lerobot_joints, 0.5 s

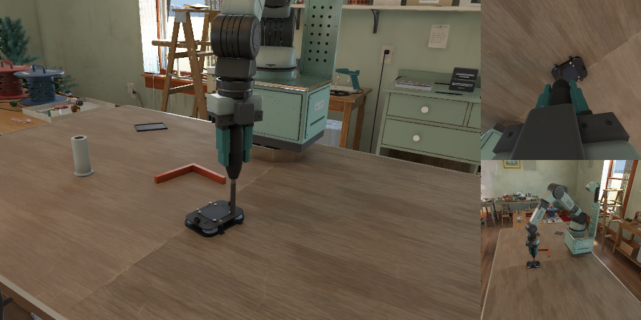R joints -23 42 -6 105 7 33 -47, 453 123 154, 0 0 -100, 87 -50 0, 35. Camera 1023 478 414, -80 -48 -37, -52 85 3
{"j1.pos": -23.0, "j2.pos": 41.7, "j3.pos": -5.8, "j4.pos": 105.5, "j5.pos": 7.1, "j6.pos": 33.3, "j7.pos": -47.5, "grip.pos": 38}

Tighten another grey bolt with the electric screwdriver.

{"j1.pos": -23.2, "j2.pos": 42.6, "j3.pos": -5.9, "j4.pos": 105.6, "j5.pos": 7.0, "j6.pos": 32.5, "j7.pos": -47.2, "grip.pos": 27}
